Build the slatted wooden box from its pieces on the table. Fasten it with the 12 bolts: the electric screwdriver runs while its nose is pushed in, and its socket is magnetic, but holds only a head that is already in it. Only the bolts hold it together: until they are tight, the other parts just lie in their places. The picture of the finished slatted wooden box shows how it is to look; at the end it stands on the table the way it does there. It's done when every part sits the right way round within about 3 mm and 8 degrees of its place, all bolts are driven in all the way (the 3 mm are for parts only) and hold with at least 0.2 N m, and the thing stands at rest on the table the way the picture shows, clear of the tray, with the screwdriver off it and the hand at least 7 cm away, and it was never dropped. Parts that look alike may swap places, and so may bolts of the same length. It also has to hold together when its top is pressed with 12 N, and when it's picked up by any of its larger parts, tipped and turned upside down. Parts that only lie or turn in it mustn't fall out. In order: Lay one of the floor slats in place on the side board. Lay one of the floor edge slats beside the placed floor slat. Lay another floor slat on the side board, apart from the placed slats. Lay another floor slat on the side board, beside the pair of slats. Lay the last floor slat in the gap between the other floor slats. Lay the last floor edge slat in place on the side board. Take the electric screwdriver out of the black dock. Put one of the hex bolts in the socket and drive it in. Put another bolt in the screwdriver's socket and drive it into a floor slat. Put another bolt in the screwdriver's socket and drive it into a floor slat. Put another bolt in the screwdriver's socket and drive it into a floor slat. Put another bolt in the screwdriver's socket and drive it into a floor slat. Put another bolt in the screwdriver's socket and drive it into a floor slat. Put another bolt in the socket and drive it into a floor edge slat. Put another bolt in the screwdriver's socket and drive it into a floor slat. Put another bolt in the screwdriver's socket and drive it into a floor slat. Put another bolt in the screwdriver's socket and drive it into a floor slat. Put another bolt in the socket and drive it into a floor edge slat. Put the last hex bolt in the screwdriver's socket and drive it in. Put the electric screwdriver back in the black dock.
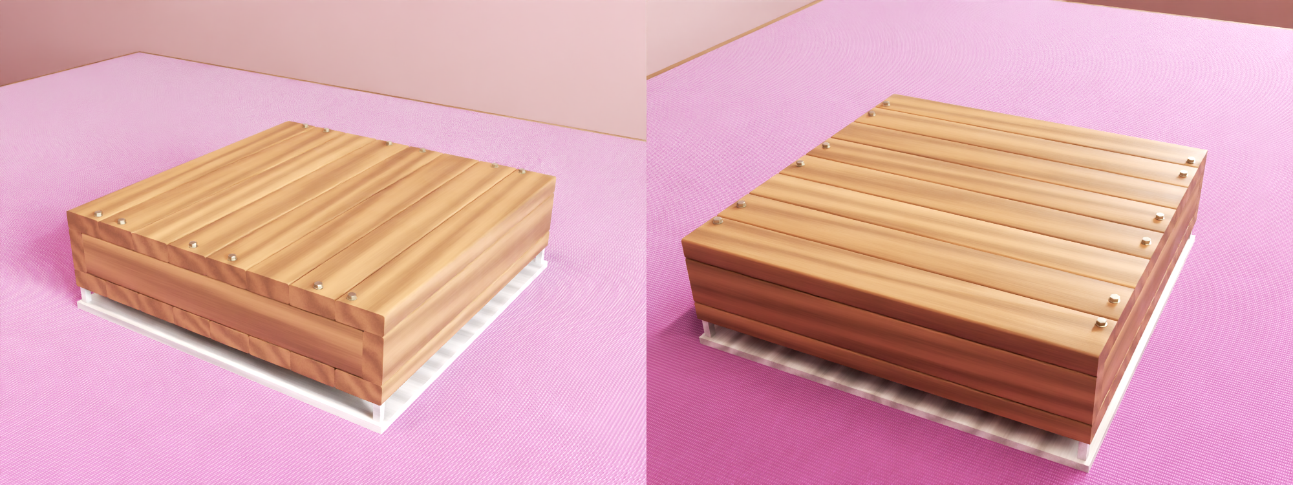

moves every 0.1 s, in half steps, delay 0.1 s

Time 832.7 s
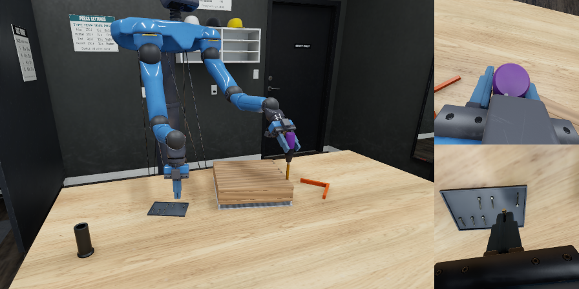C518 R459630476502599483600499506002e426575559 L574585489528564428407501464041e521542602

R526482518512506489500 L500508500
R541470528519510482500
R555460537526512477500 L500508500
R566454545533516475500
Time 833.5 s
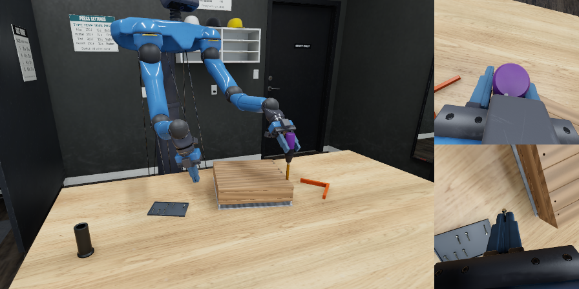C518 R481616492531594517594473481002e430571553 L574585489528564428407501464041e521542602

R571466552543518481500
R572470550545516482500
R574472549545514482500 L500510500
R572476548545514485500
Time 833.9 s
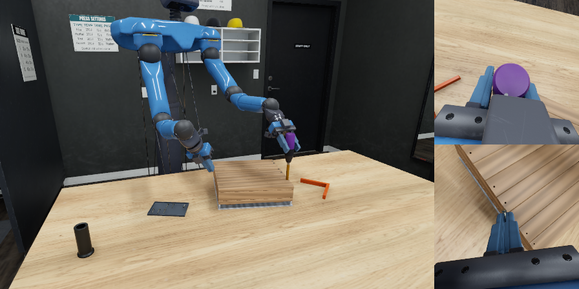C518 R496608503546579541587469461002e434569550 L574585489528564428407501464041e521542602

R569478548546514488500 L500510500
R568482549547514489500
R568486547549512490500
R566488545550510492500
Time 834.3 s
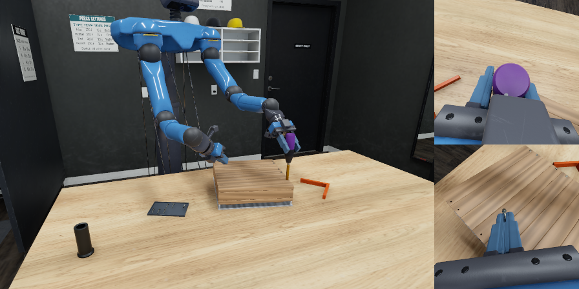C518 R513604515558553561579481441002e438566547 L574585489528564428407501464041e521542602

R563490540546510494500 L497510500
R555496537541508494500
R543498527531506497500
R529500518520504498500
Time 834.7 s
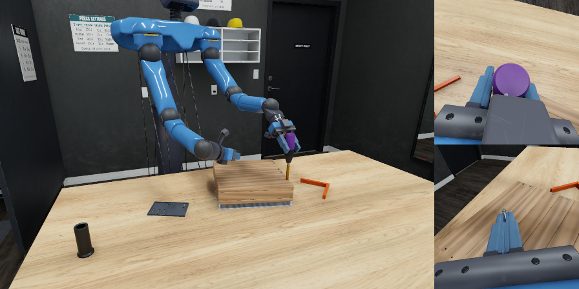C518 R525602523564530571575497434002e444562544 L574585489528564428407501464041e521542602

R517500508511502499500
hold
hold
hold
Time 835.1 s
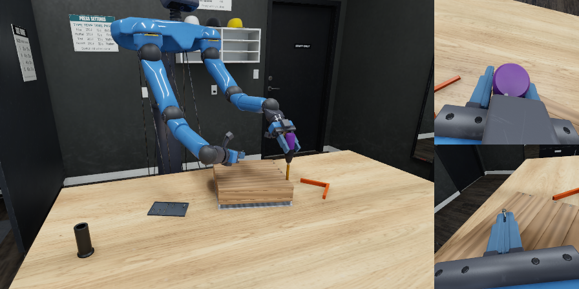C518 R527602524565526572574500433002e446561544 L574585489528564428407501464041e521542602

hold
hold
hold
hold
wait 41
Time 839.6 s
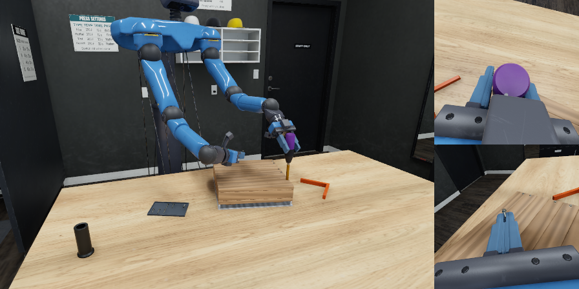C518 R527602524565526572574500433002e446561544 L574585489528564428407501464041e521542602

hold
hold
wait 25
L500506500
L499502502
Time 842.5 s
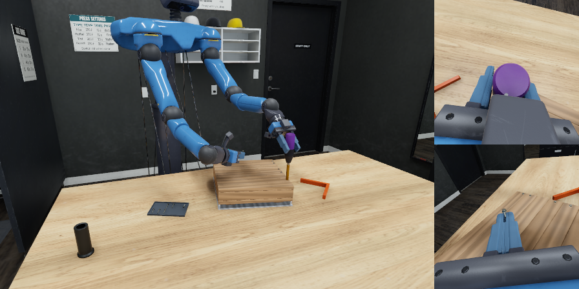C518 R527602524565526572574500433002e446561544 L574585489528564428407501464041e521542602

L499492502
L495484503
L488470508500496503500
L475456518499490502500
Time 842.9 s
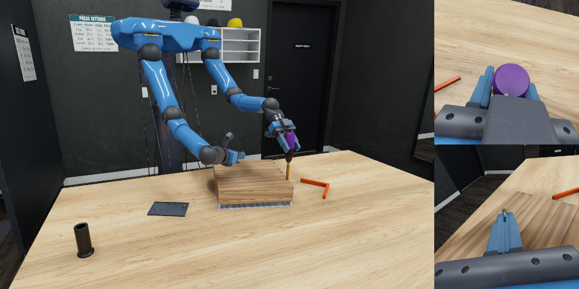C518 R528603524565526572574500433002e446561544 L573583489528564428407501464041e520544603

L458454530498484499500
L443456542500480500500
L434456547500476500500
L430456552500472500500
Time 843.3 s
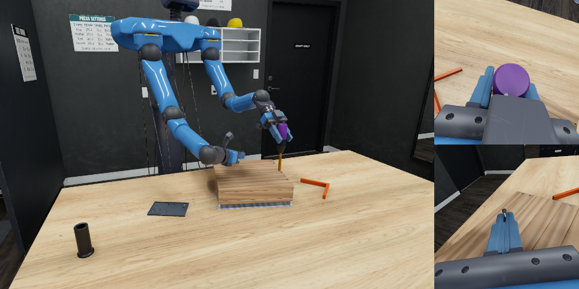C518 R527602524565526572574500433002e446561544 L563574497536564432412500453041e510555609

L428456555500472500500
L425456558498472499500
L425458558498472499500
L425462555500472500500
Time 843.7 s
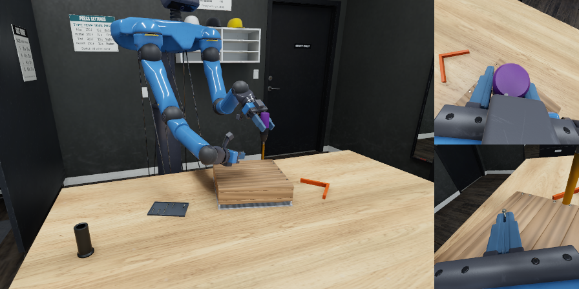C518 R527602524565526572574500433002e446561544 L545564511551563442425500434041e499562614

L434470550500474500500
L446478541500478500500
L462490531500484500500
L478498521500490500500
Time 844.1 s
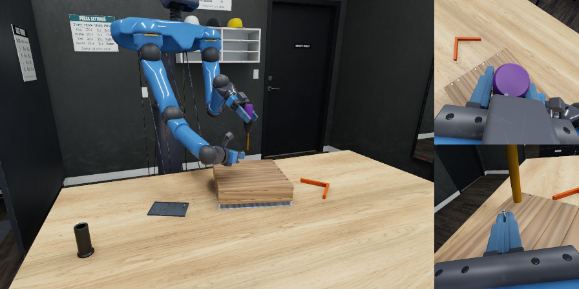C518 R527602524565526572574500433002e446561544 L533559520560564451437499423041e492564616

L491502511
L497504503
R499498502
hold
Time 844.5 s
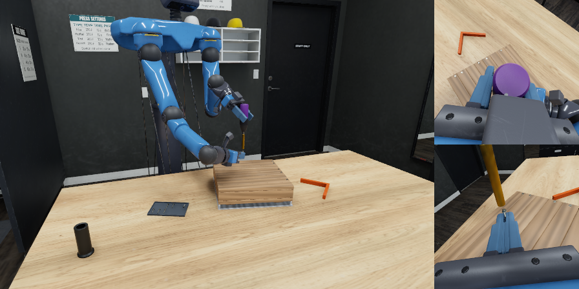C518 R527602524565526572574500433002e446561544 L532560521560564452438500421041e491565616

hold
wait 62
L499498502
L499502502
L498506499
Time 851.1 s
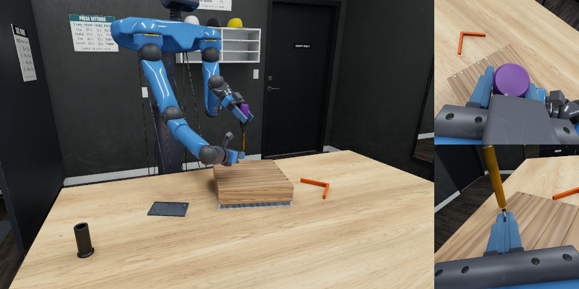C518 R527602524565526572574500433002e445561544 L532561521560564452438500421041e491565617

L500506500
L499504502
L499502502
L499500502500496500500
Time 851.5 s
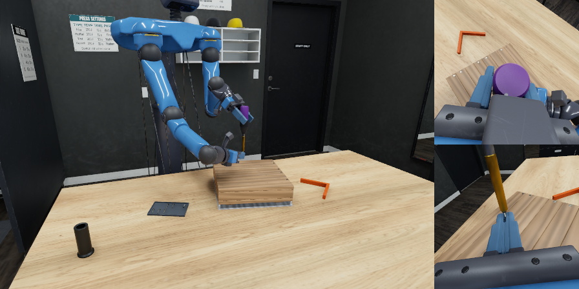C518 R527602524565526572574500433002e445561544 L532562521560564452438499421041e491565617

L499500504501488498500
L501498506501480498500
L502498504500476500500
L502498504500478500500
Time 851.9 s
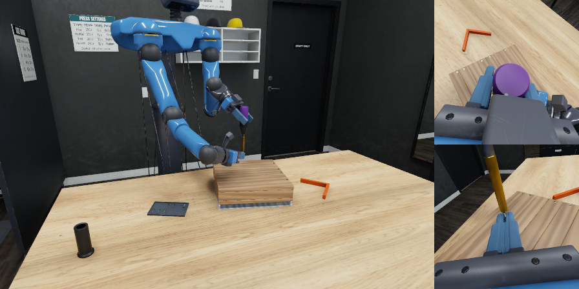C518 R527602524565526572574500433002e445561544 L533563521566564461449500414041e490563614

L500496503500488500500
hold
hold
hold
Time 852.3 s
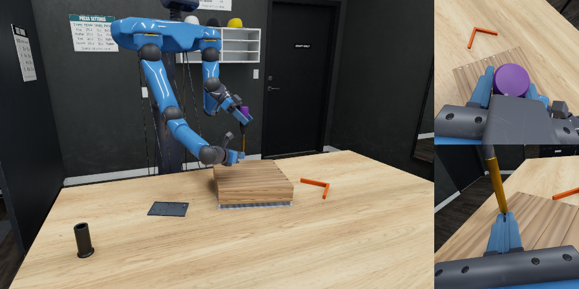C518 R527602524565526572574500433002e445561544 L533563522568564464454500411041e489562613

hold
hold
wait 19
R500500500500500500514
R500500500500500500510
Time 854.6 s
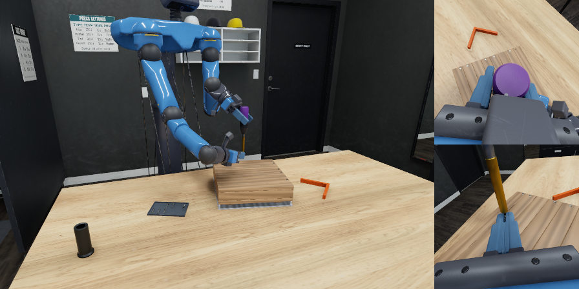C518 R527602524565526572574500433002e446561544 L533563521568564464454500411041e489562613

hold
R499500502
hold
hold
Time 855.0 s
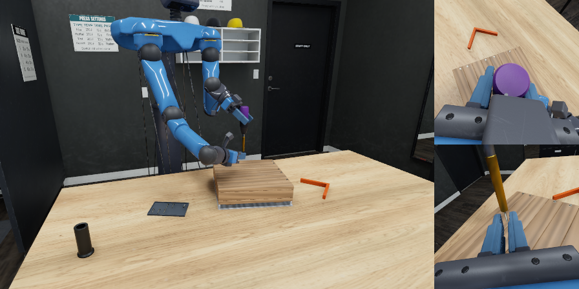C518 R527602524565526572574500433012e446561544 L533563521568564464454500411041e489562613

R498498499 L499496502
R493498492 L499490502
R483500483497500500500 L495480496500502500500
R470500473492500501500 L487472487500508500500
R454500465485498503500 L477470474500516500500
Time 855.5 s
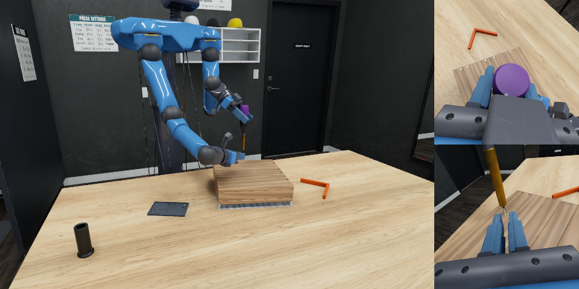C518 R524602520565528571574499433012e444561542 L532559520567564463451500413041e489561611

R439502461474496507500 L464470456500528500500
R430504456464496510500 L452480441500540500500
R424508457456494511500 L444496432498546499500
R421514457450492514500 L441510427498550499500
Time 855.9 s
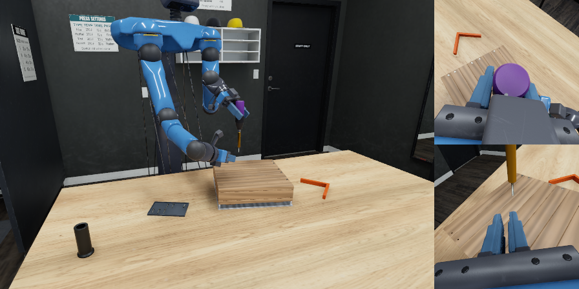C518 R511603512561546565576489436012e436565545 L524556510557564449433500426041e488558608

R417520456451492517500 L439526426500552500500
R415524455452490518500 L440540428500552500500
R414526454452488521500 L440552431500550500500
R414530451452488521500 L445558438500544500500
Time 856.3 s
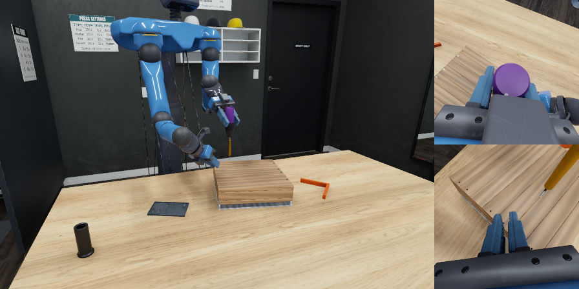C518 R490609501547577543583477450012e430569549 L509564492531564429408501460041e489557607

R412534453454488522500 L453558450499536502500
R412538453456486526500 L464550466499528502500
R411542451456486529500 L477538481500518500500
R412548453458486530500 L488524493500508500500
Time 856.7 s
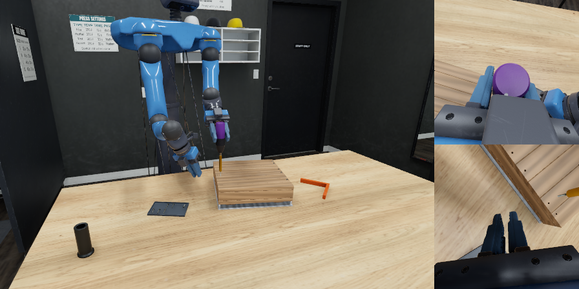C518 R473616491531593520591478464012e426573554 L501575483516563424402500479041e489556605

R412552453458486533500 L496512499
R415552455461488533500 L500506500
R423554461468490531500 L502502501
R440554470476492524500
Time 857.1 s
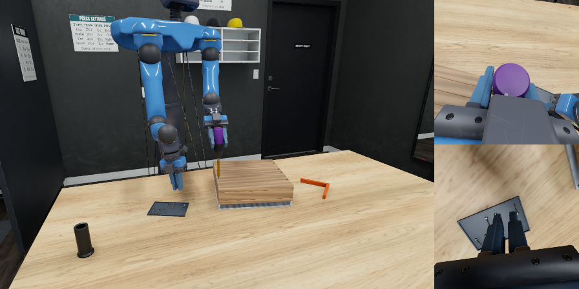C518 R452629480505600492597493479012e423576561 L501578482515563424402500481041e489556605

R459550480483494517500
R478540490490496510500
R493524497
R498512499
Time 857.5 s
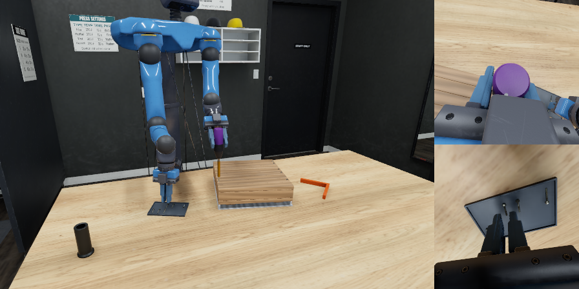C518 R446637477497599484598500482012e422576563 L501578482515563424402500481041e489556605

hold
hold
hold
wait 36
R499502502
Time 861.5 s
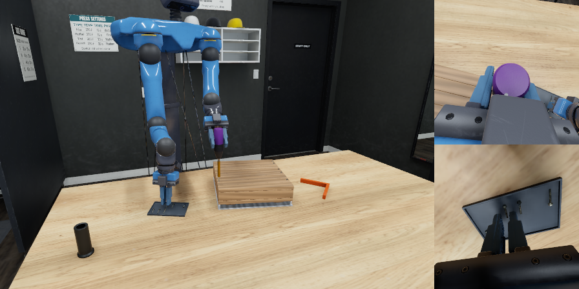C518 R446638477497599483598500482012e422576563 L501578482515563424402500481041e489556605

R500504500 L500500503
R500508500 L500502503
R502510501 L502504501
R502510501 L502504501
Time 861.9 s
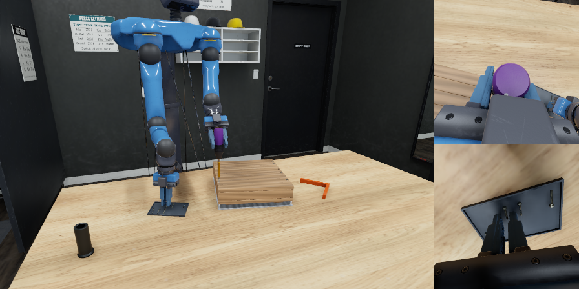C518 R446640477497599483598500482012e422576563 L501579482515563424402500481041e489556605

R500508500 L499502502
R500506500 L499500502
R499502502
hold
hold
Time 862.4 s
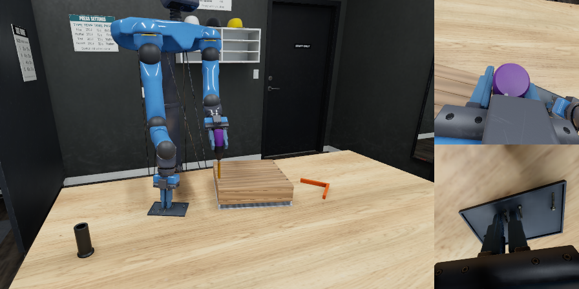C518 R446641477497599483598500482012e422576562 L501580482515563424402500481041e489556605

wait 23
R499502502500500500497 L499502502
L500508503
L500512503
R500502500500500500497 L500512500
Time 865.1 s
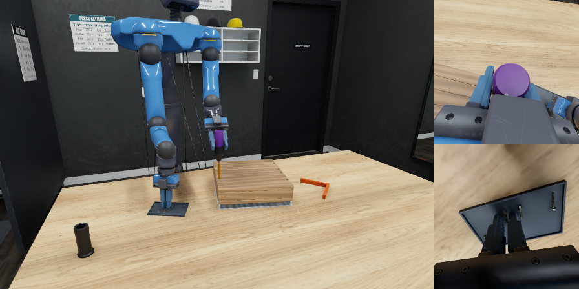C518 R446641477497599483598500482008e422576562 L501581483515563424402500481041e489556606

L500510500
L500506500
L499504502
R502502501500500500497 L500506503
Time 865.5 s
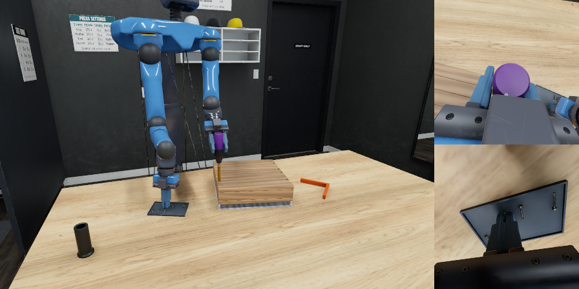C518 R446641477497599483598500482003e422576562 L501583483515563424402500481041e489556606

L499508502
L500510500
R501496498500500500505 L500510500
R501488498 L502510501
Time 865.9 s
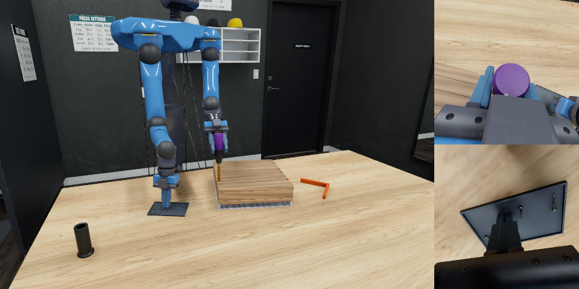C518 R446641477497599483598500482002e422576562 L501583483515563424402500481041e489557606

R501476498 L502510501
R500462500
R500458500 L500510500
R498466499
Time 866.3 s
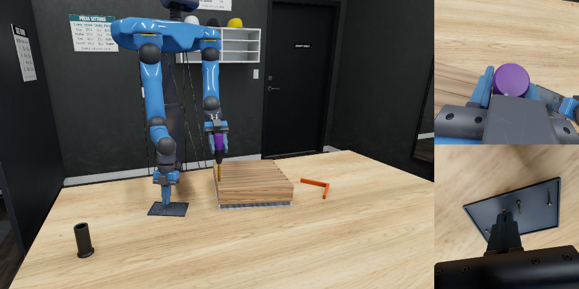C518 R446633477497599483598500482002e422576563 L501584483515563424402500481041e489557606

R500480497
R500492497
L502512501
hold
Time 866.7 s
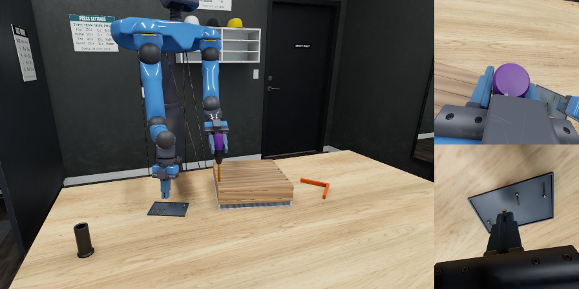C518 R446631477497599483598500482002e422576562 L501584483515563424402500481041e489557606

hold
hold
hold
hold
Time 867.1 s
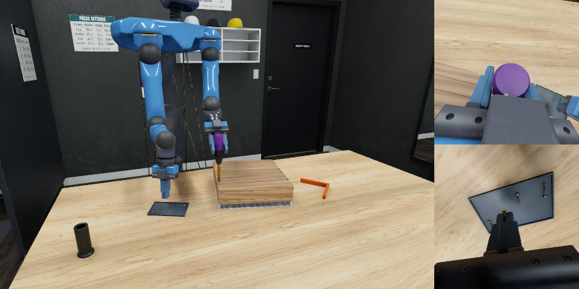C518 R446631477497599483598500482002e422576562 L501584483515563424402500481041e489557606

hold
hold
hold
hold
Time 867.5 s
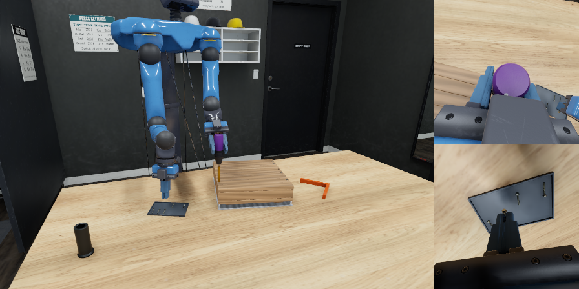C518 R446631477497599483598500482002e422576562 L501584483515563424402500481041e489557606

hold
hold
hold
hold
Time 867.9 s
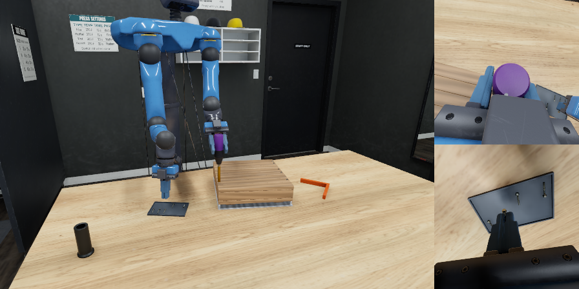C518 R446631477497599483598500482002e422576562 L501584483515563424402500481041e489557606

hold
hold
hold
hold
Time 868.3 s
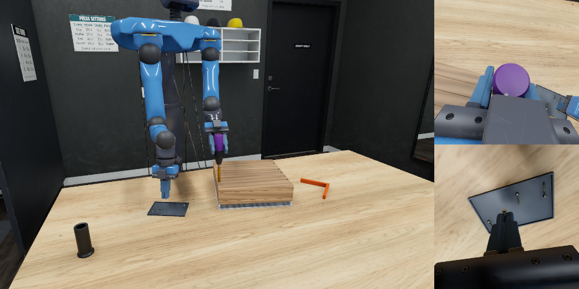C518 R446631477497599483598500482002e422576562 L501584483515563424402500481041e489557606

hold
hold
hold
hold
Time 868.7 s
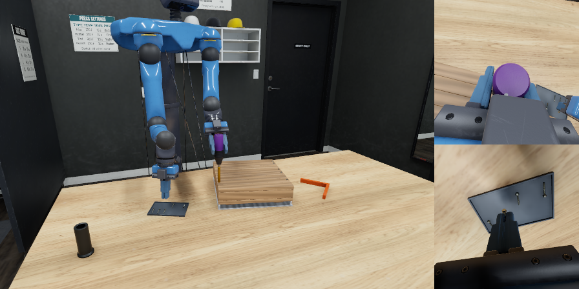C518 R446631477497599483598500482002e422576562 L501584483515563424402500481041e489557606

hold
hold
hold
hold
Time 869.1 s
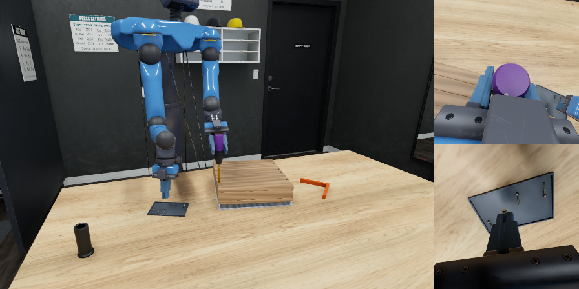C518 R446631477497599483598500482002e422576562 L501584483515563424402500481041e489557606

hold
hold
hold
hold
